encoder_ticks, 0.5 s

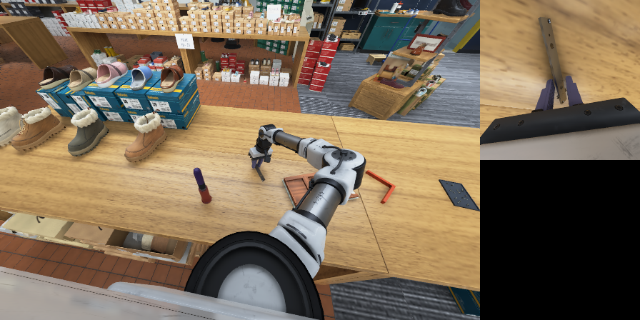R joints 41 88 -112 80 -78 67 4, 793 9 18, -9 15 -99, -52 84 17, 23. Torso joints 678. Base. Head 9 50. Camera 246 12 705, 64 10 -77, 16 -99 0
2513,3047,777,2962,1163,2812,2093,23,678,0,0,2048,2150,2616

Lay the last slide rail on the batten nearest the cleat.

2513,3045,776,2960,1162,2810,2093,0,678,0,0,2048,2149,2616
